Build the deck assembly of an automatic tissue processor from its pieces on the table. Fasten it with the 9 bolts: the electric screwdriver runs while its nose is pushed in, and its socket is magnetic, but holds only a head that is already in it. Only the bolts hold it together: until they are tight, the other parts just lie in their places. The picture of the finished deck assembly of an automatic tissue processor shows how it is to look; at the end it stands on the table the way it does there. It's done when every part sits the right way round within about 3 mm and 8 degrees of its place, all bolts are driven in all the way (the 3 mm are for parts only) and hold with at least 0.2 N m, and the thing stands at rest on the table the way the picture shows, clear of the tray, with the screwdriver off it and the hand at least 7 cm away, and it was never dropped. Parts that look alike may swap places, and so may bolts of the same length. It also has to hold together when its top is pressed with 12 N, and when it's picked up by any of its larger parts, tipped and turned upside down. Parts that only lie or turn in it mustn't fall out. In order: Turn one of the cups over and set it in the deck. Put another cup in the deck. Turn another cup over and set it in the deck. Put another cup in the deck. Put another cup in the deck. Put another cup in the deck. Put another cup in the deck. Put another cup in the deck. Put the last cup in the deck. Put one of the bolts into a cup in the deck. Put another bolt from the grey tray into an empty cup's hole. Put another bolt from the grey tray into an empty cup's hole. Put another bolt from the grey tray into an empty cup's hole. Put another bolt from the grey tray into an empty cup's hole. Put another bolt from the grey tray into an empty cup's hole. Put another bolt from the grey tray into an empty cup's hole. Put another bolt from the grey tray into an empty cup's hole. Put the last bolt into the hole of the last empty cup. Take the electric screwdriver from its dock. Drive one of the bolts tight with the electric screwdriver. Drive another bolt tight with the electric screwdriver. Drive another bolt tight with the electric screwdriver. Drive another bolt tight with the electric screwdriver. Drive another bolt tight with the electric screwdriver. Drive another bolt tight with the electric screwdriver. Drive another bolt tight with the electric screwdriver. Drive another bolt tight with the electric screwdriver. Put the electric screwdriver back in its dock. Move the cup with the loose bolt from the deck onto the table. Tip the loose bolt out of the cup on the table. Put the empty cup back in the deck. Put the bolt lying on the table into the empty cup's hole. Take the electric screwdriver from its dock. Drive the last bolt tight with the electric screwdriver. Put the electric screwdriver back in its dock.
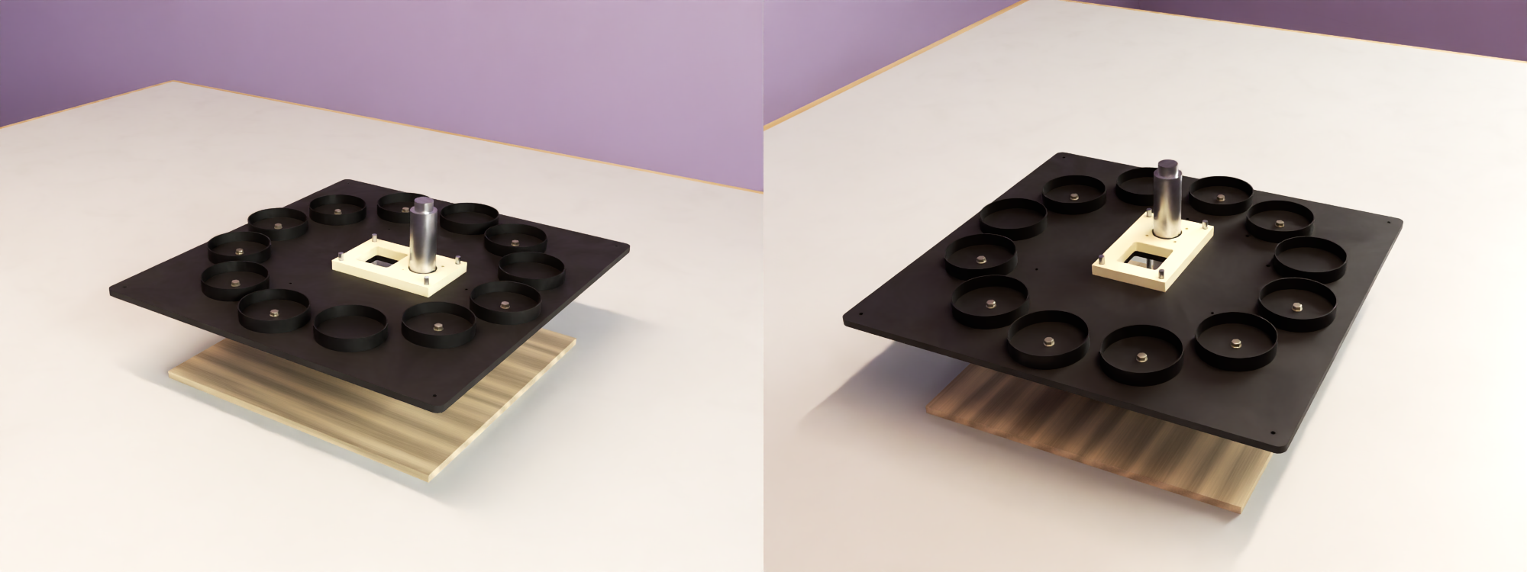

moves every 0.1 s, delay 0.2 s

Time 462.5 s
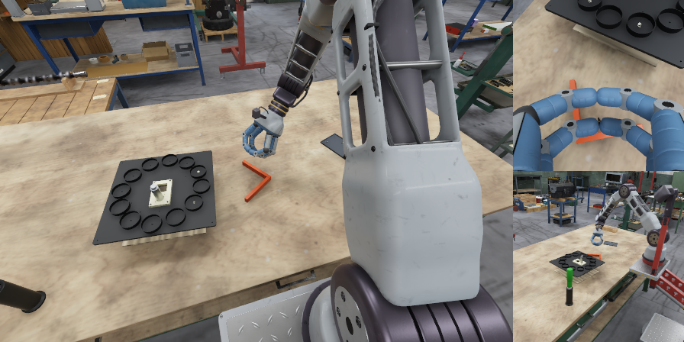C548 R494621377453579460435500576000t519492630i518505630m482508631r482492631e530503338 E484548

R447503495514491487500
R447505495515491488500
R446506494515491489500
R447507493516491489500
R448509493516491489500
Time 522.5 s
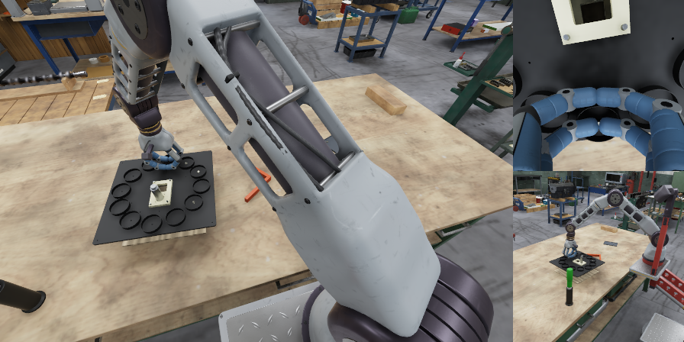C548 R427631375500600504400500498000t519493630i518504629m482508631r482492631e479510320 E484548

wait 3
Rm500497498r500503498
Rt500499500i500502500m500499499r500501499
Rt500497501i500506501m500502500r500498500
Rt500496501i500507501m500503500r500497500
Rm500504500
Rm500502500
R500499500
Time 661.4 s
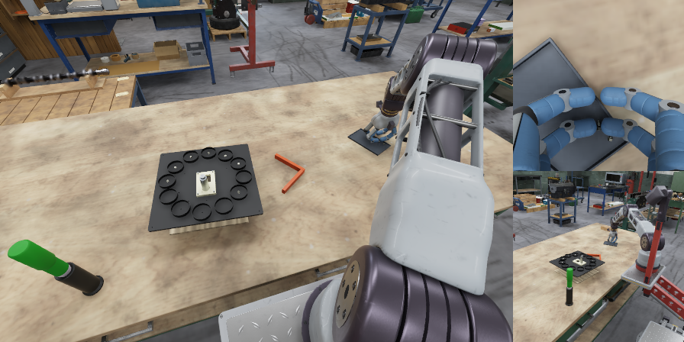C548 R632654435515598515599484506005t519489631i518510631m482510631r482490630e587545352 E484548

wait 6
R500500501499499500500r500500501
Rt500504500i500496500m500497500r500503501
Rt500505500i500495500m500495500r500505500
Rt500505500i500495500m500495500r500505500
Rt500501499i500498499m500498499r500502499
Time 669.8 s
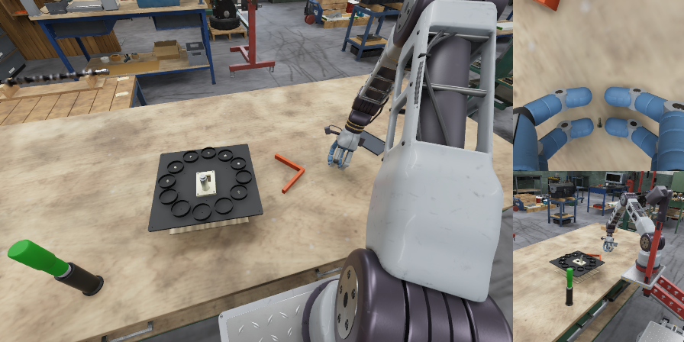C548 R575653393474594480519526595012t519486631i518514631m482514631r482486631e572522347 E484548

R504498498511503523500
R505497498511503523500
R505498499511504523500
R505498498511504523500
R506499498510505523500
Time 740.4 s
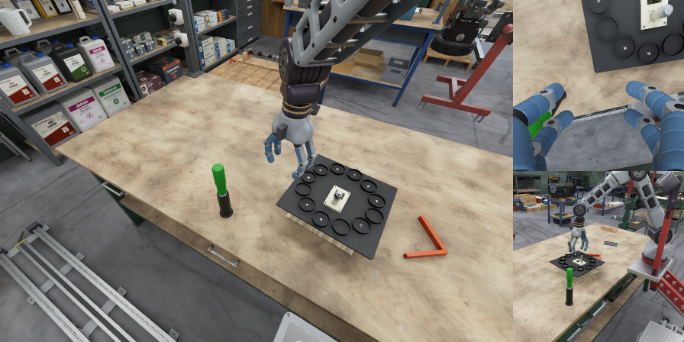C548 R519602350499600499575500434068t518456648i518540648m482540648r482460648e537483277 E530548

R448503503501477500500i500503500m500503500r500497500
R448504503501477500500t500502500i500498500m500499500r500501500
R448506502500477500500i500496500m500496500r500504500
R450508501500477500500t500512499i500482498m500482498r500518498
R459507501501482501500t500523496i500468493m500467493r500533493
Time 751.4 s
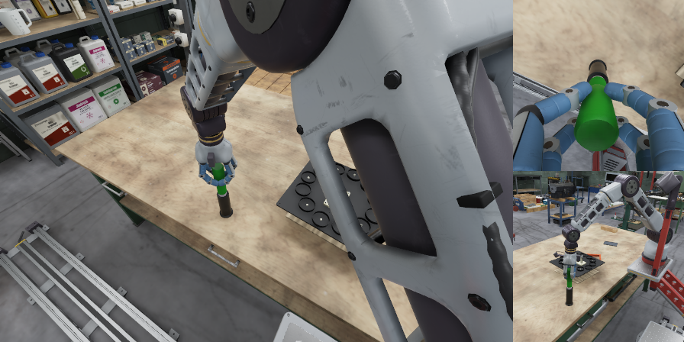C548 R474623353501600500600499500012t521486643i518514644m482505641r482493642e511502290 E530548

R499469500
R499466501
R500465501
R501466500
R502467499
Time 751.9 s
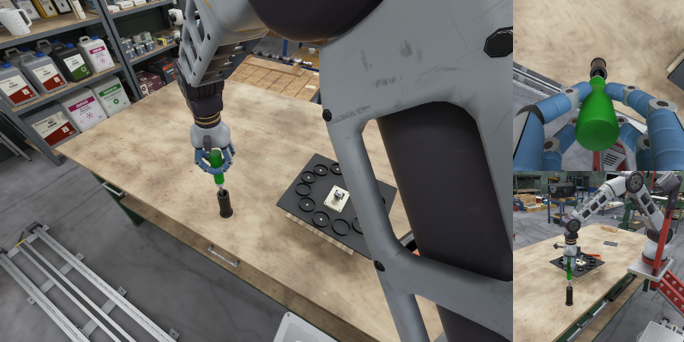C548 R474609354500600501600500500012t521486644i518514644m482504641r482493642e513496285 E530548

R505470497
R510473496
R523485492
R537497488500500500500
R545502486
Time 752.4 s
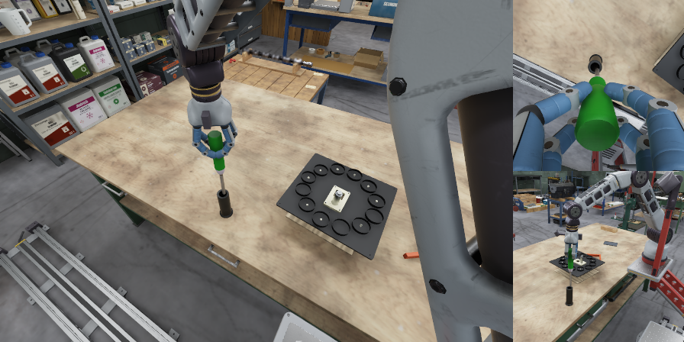C548 R477594352500600501600500500012t521486644i518514644m482504641r482493642e518490279 E530548

R547502486501500500500
R547503486
R547504486
R546504487500500500500
R546503486501500500500
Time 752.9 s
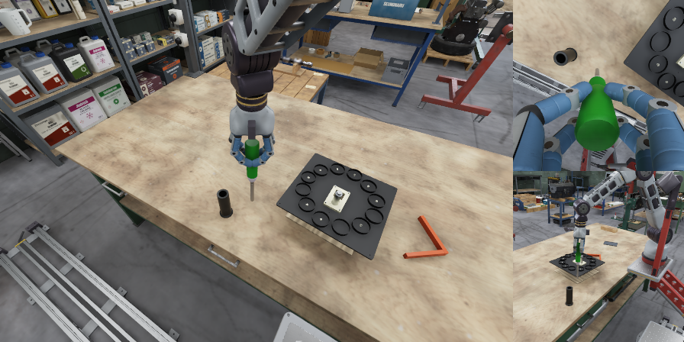C548 R501595345500600502600500500012t521486644i518514644m482504641r482493642e530482271 E530548

R547503486
R547503486
R547503487
R546502485501500500500
R546503485
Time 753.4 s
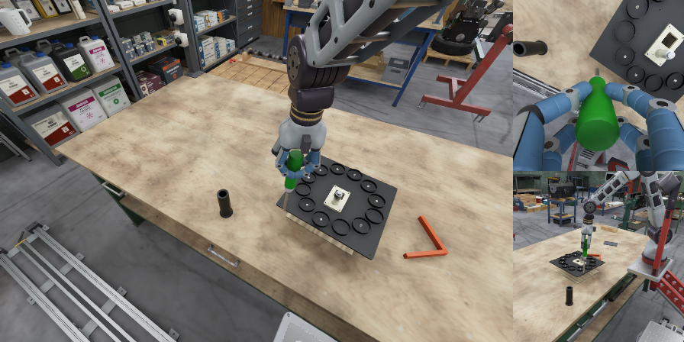C548 R526598338499600503600501500012t521486644i518514644m482504641r482494642e541476264 E530548

R545503485
R537503488
R526502491
R513501496
R505499499
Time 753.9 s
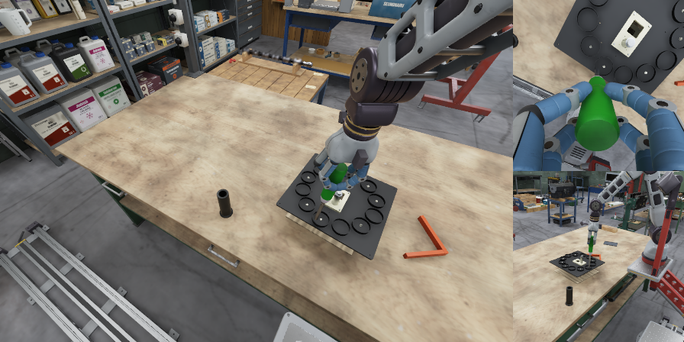C548 R548600331499600504600501500012t521486644i518514644m482504641r482494642e549474259 E530548

hold
R500499500
hold
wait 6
R502499501500500501500
R505499503500500502500
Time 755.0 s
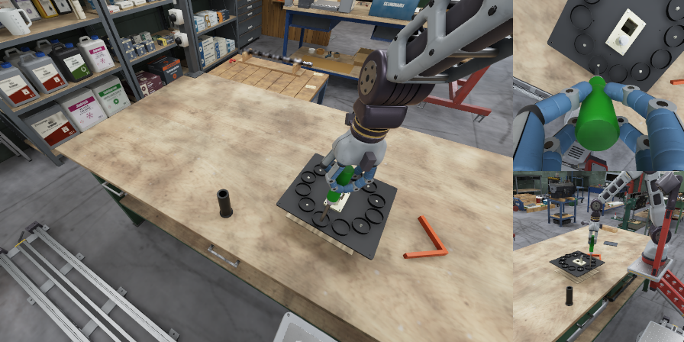C548 R550600330499600504600501500012t521486644i518514644m482504641r482494642e551473258 E530548

R507500504500500503500
R508502505500500503500
R507503505500500503500
R506503504500500503500
R504501502
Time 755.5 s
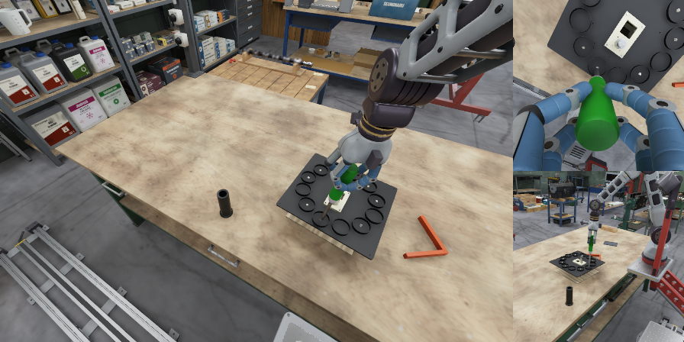C548 R553601332495600504600505500012t521486644i518514644m482504641r482494642e552474260 E530548

R503500501500500501500
hold
hold
hold
hold
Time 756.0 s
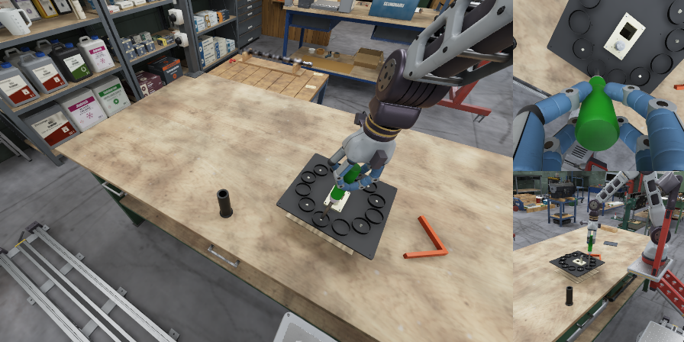C548 R555602333493600503600507500012t521486644i518514644m482504641r482494642e554475261 E530548

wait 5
R499500499
hold
hold
R500500500
hold
R500500500
R500500500
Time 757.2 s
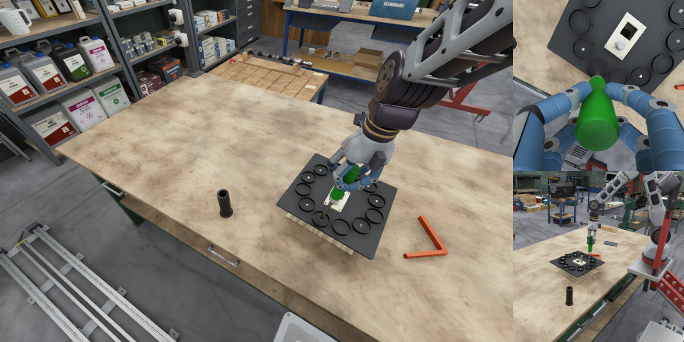C548 R554602332493600503600507500012t521486644i518514644m482504641r482494642e554475262 E530548

R500501500
hold
hold
R500500500
hold
R500501499
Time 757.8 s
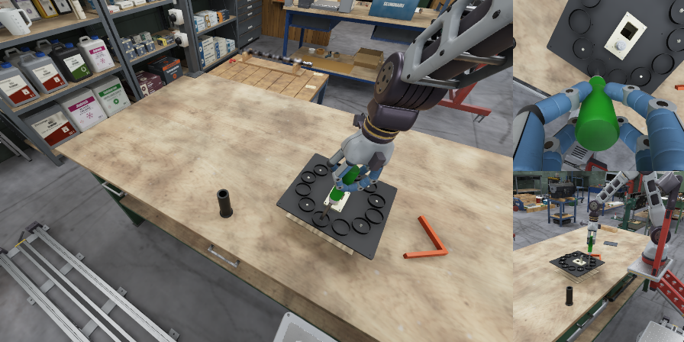C548 R554603332493600503600507500012t521486644i518514644m482504641r482494642e554475262 E530548

hold
R500500500
R500500500
hold
R500501500
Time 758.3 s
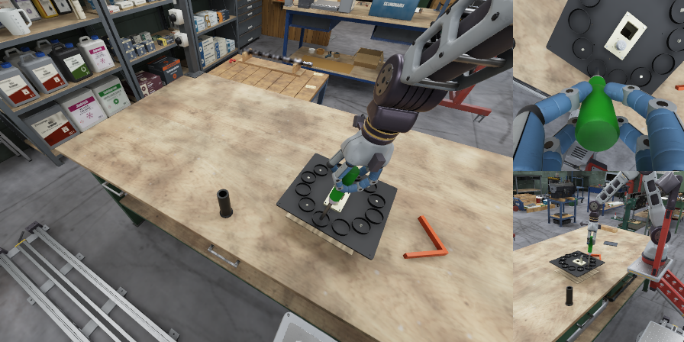C548 R554603332493600504600507500011t521486644i518514644m482504641r482494642e554475262 E530548

hold
hold
hold
hold
hold
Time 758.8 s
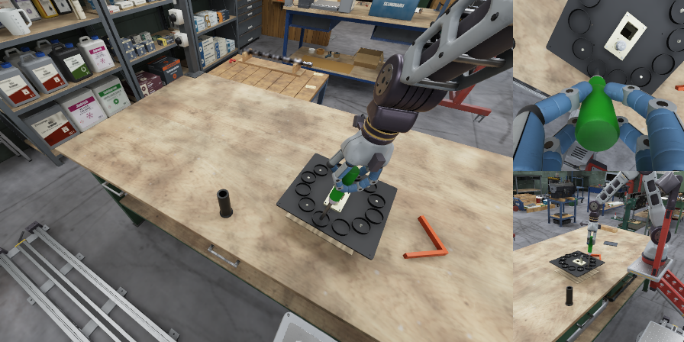C548 R555603333493600504600507500011t521486644i518514644m482504641r482494642e554475262 E530548

hold
hold
hold
hold
R499500500
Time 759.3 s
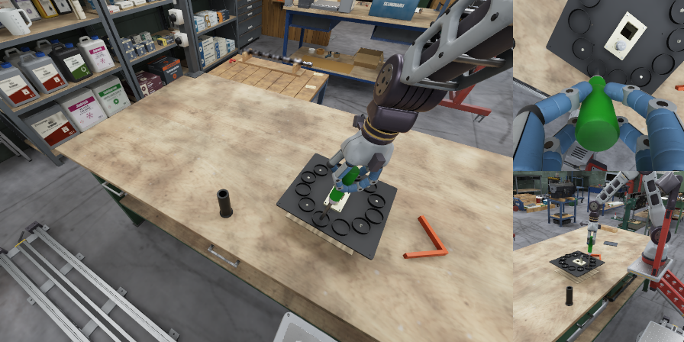C548 R555603333493600504600507500011t521486644i518514644m482504641r482494642e554475262 E530548

R495499500500500497500
R491499500499500495500
R490499501499500495500
R492500501500500496500
R494500500500500497500
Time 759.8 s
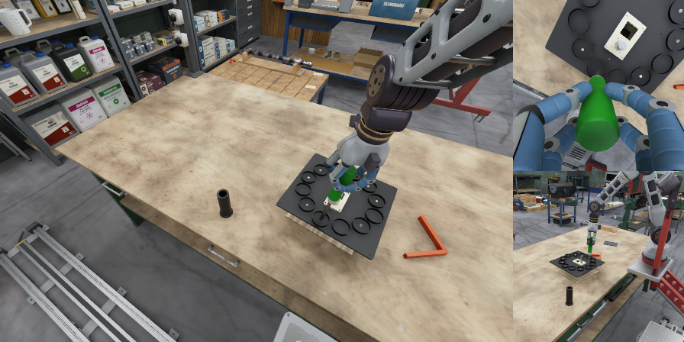C548 R553603332497600503600503500011t521486644i518514644m482504641r482494642e552475262 E530548

R497500500
hold
R499500500
hold
hold
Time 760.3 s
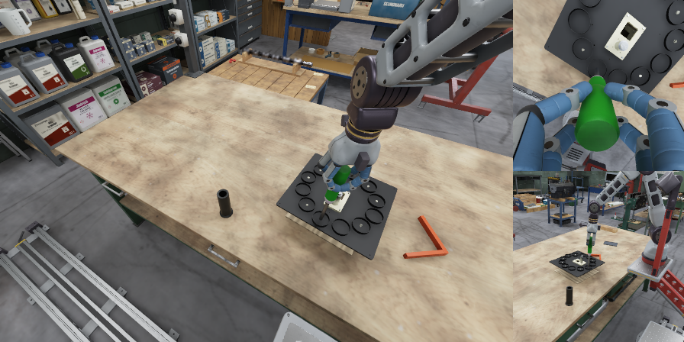C548 R550603333501600503600499500011t521486644i518514644m482504641r482494642e550475262 E530548

hold
hold
hold
hold
hold
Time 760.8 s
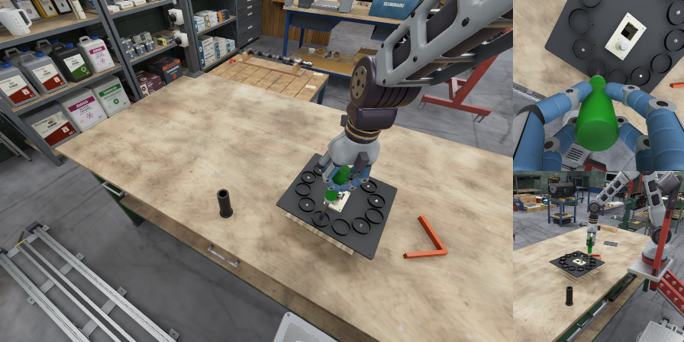C548 R550603333501600503600499500012t521486644i518514644m482504641r482494642e550475262 E530548

R500499500
R500498500
hold
R499498500
hold
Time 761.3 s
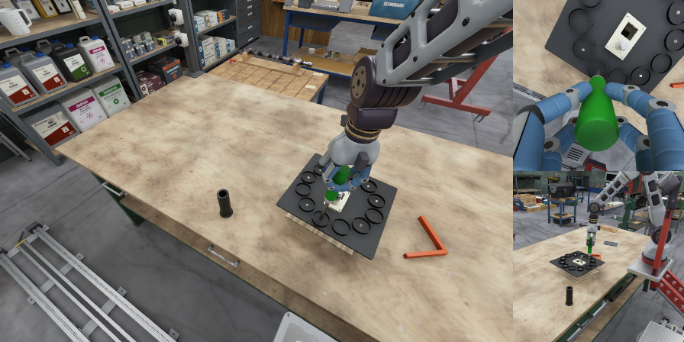C548 R550603333501600503600499500011t521486644i518514644m482504641r482494642e550475262 E530548

hold
R500500500
R500501500
R500502500
hold
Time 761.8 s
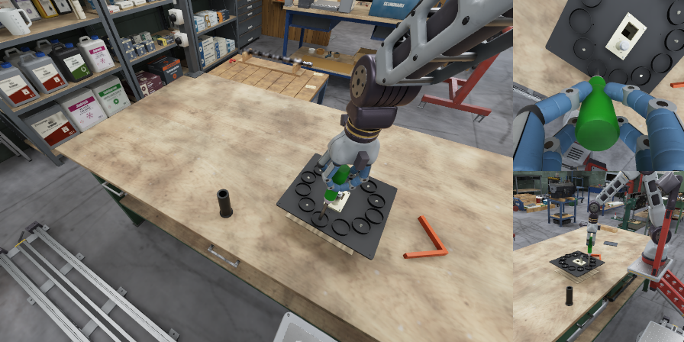C548 R550603333501600503600499500011t521486644i518514644m482504641r482494642e550475262 E530548

R500501500m500471479
R500500500
R500500500
hold
R500500500500500499500
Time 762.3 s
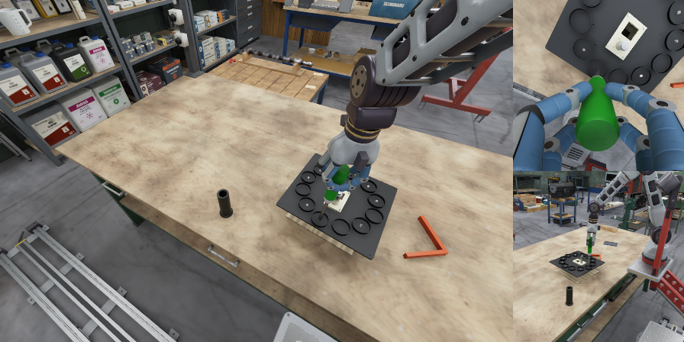C548 R550603333501600503600499500011t521486644i518514644m482504641r482494642e550475262 E530548

hold
R500500500500500500500
hold
hold
hold
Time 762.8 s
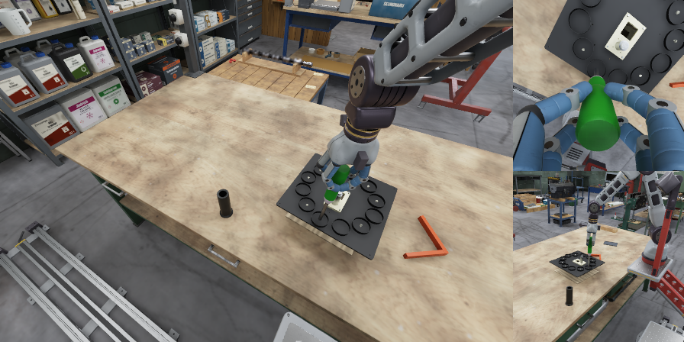C548 R550603333502600503600498500011t521486644i518514644m482504641r482494642e550475262 E530548

hold
hold
hold
hold
R500498500
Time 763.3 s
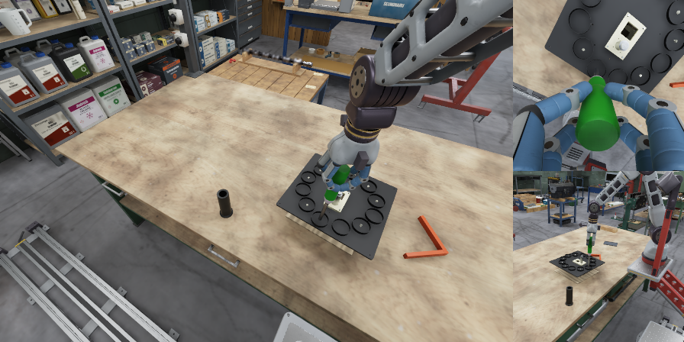C548 R550603333501600503600499500011t521486644i518514644m482504641r482494642e550475262 E530548

hold
R501498500
R502499501
R502499501
hold
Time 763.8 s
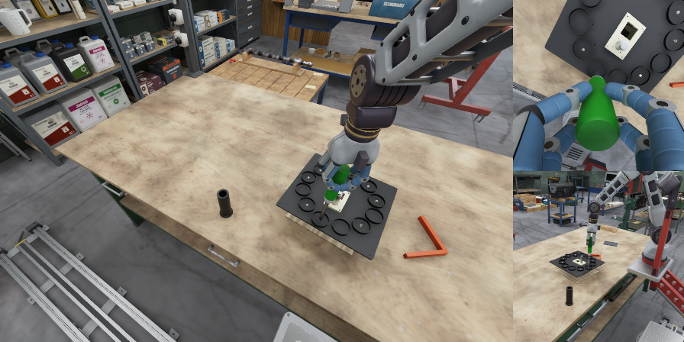C548 R550602333501600503600499500011t521486644i518514644m482504641r482494642e550475262 E530548

R500500500
R500501500
R500501500
R500501500
hold
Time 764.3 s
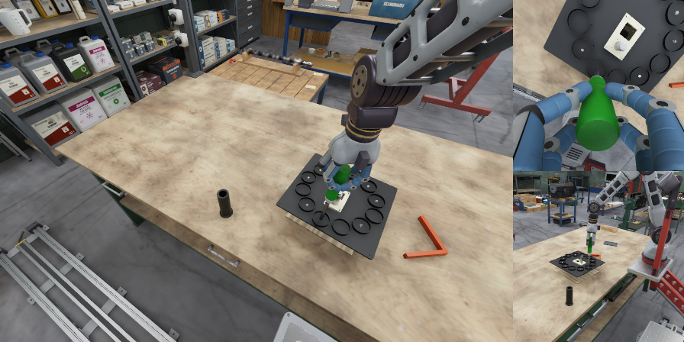C548 R551603333501600503600499500011t521486644i518514644m482504641r482494642e550475263 E530548

R500500500
hold
hold
hold
hold
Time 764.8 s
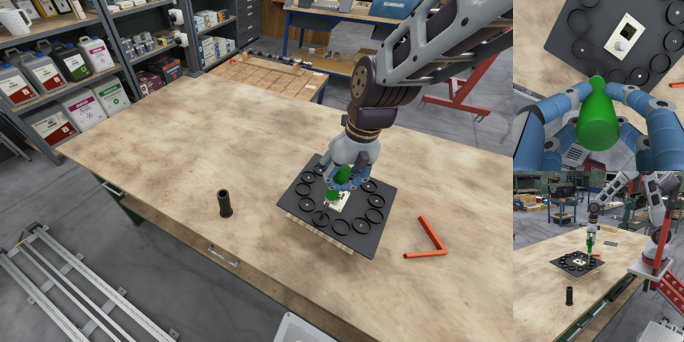C548 R551603333501600503600499500011t521486644i518514644m482504641r482494642e550475263 E530548

hold
hold
hold
hold
hold
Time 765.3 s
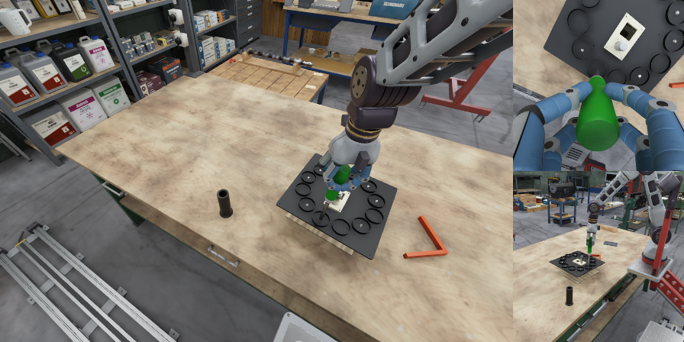C548 R551603333501600503600499500011t521486644i518514644m482504641r482494642e550475263 E530548

hold
hold
hold
hold
R500502500
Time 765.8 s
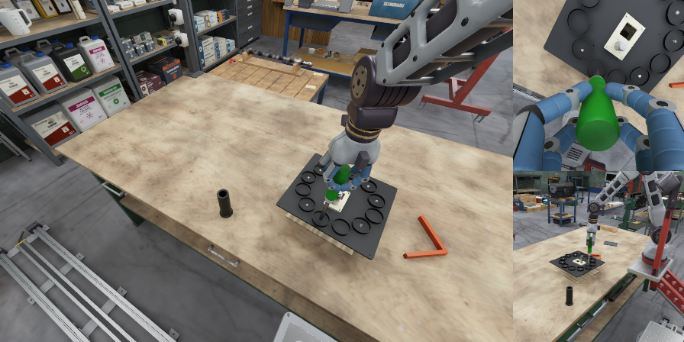C548 R551603333501600503600499500011t521486644i518514644m482504641r482494642e550475263 E530548

hold
R500503500
hold
hold
R500503499
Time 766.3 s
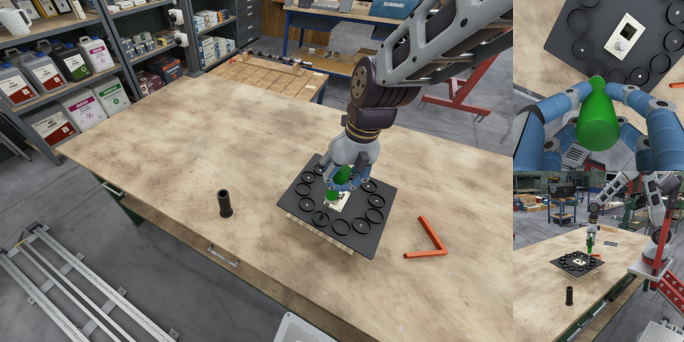C548 R551603333501600503600499500011t521486644i518514644m482504641r482494642e550475263 E530548

hold
hold
R500503500
hold
hold
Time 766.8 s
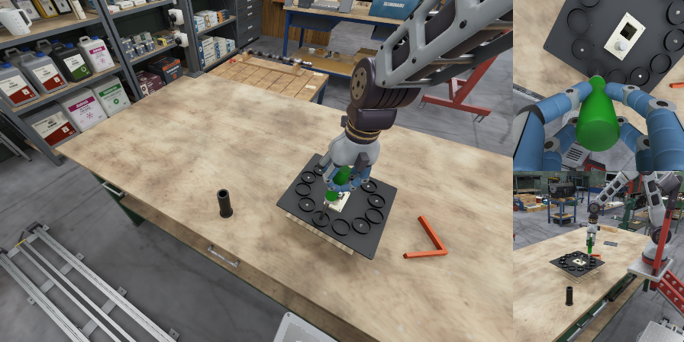C548 R551603333502600503600498500011t521486644i518514644m482504641r482494642e550475263 E530548

R500503500
hold
R500503500
hold
R500503500
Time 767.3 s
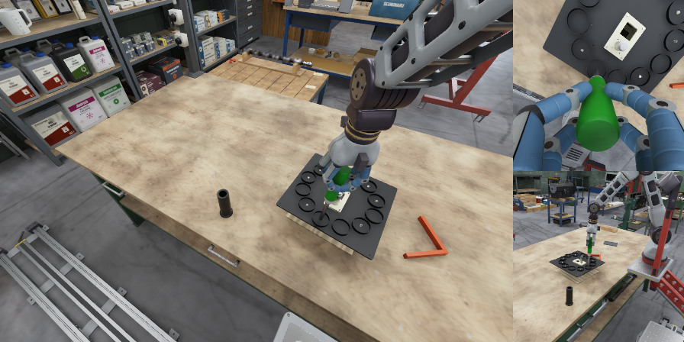C548 R551604333502600503600498500011t521486644i518514644m482504641r482494642e550475263 E530548

R500504500
hold
hold
hold
hold
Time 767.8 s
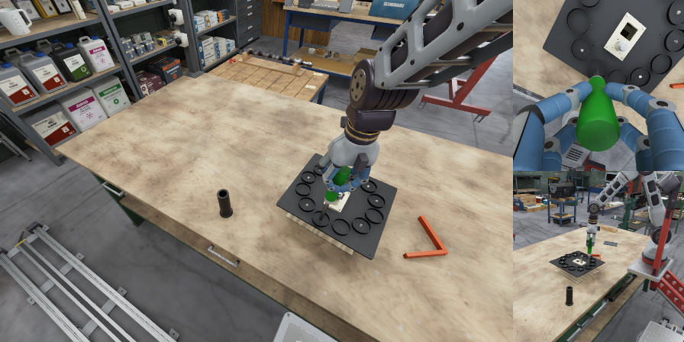C548 R551604333502600503600498500011t521486644i518514644m482504641r482494642e550476264 E530548

hold
hold
R500503500
hold
hold
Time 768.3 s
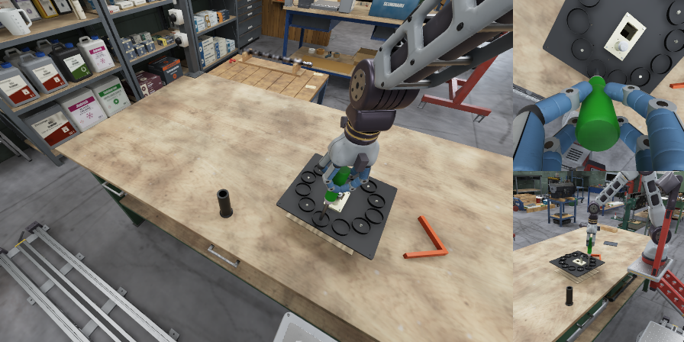C548 R551604333502600503600498500011t521486644i518514644m482504641r482494642e550476264 E530548

R500503499
hold
R500503500
hold
hold
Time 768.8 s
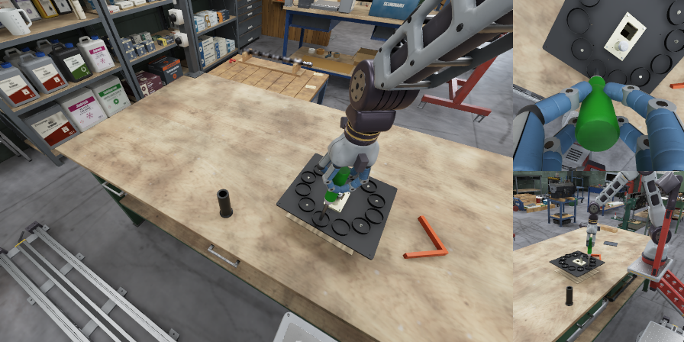C548 R551604333502600503600498500012t521486644i518513644m482505641r482494642e550476264 E530548

hold
hold
hold
hold
hold
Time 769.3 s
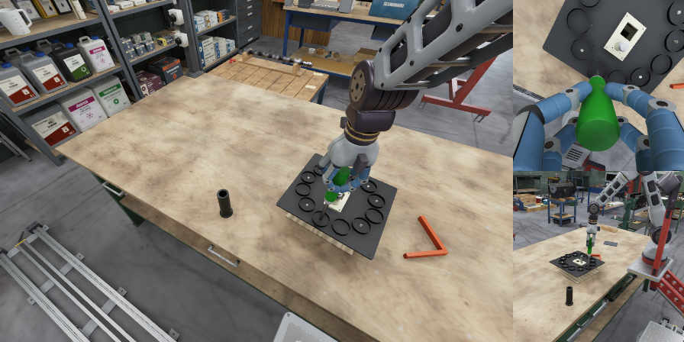C548 R551604333502600503600498500012t521486644i518514644m482504641r482494642e550476264 E530548

hold
hold
hold
hold
hold
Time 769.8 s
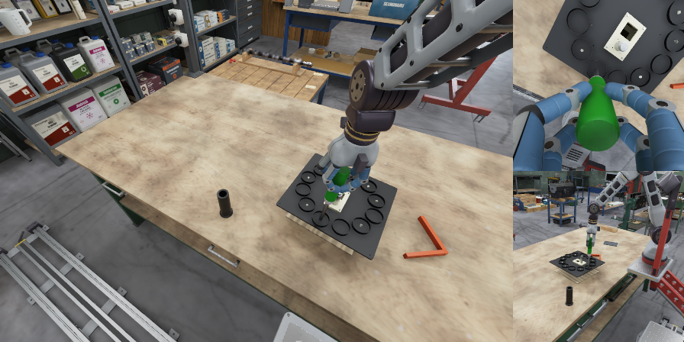C548 R551604333502600503600498500012t521486644i518514644m482504641r482494642e550476264 E530548

hold
hold
hold
hold
hold
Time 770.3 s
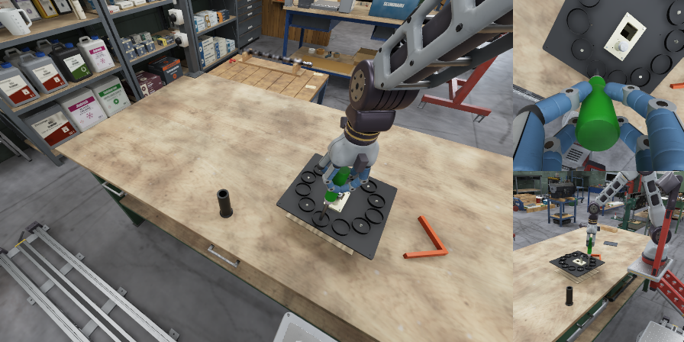C548 R551604333502600503600498500012t521486644i518514644m482504641r482494642e550476264 E530548

hold
hold
hold
hold
hold
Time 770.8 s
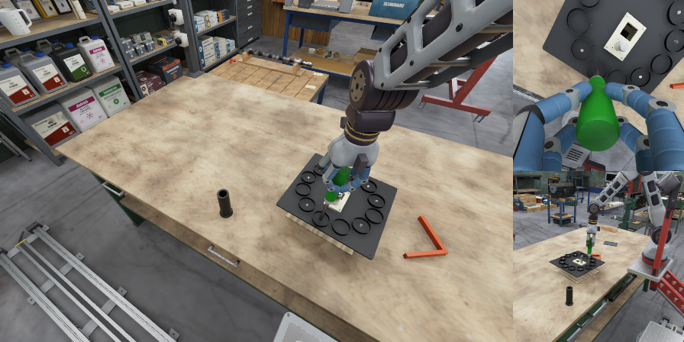C548 R551604333502600503600498500012t521486644i518514644m482504641r482494642e550476264 E530548

hold
hold
hold
hold
hold
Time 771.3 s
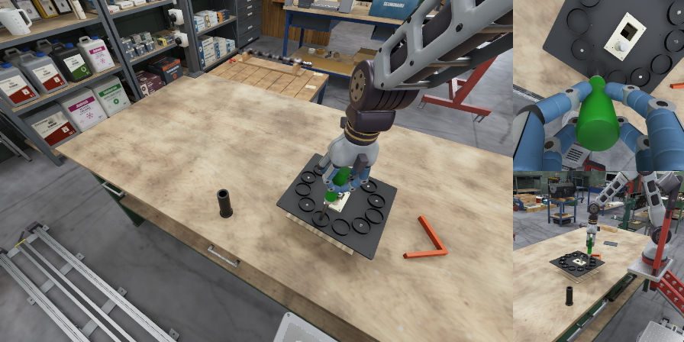C548 R551604333502600503600498500012t521486644i518514644m482504641r482494642e550476264 E530548

hold
hold
hold
hold
hold
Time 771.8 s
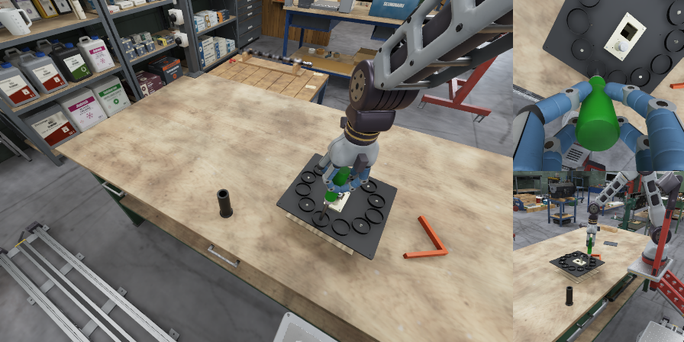C548 R551604333502600503600498500012t521486644i518514644m482504641r482494642e550476264 E530548

hold
hold
hold
hold
hold
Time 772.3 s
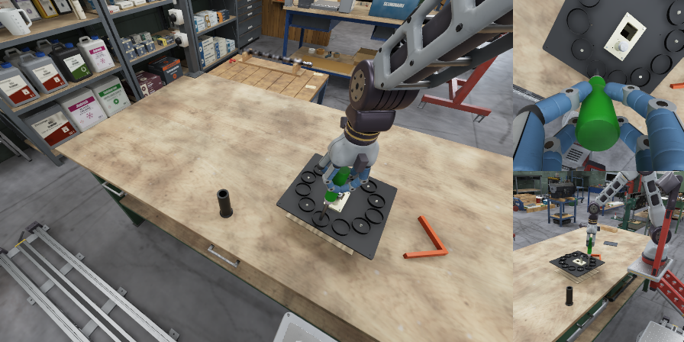C548 R551604333502600503600498500012t521486644i518514644m482504641r482494642e550476264 E530548

hold
hold
hold
hold
R500501499
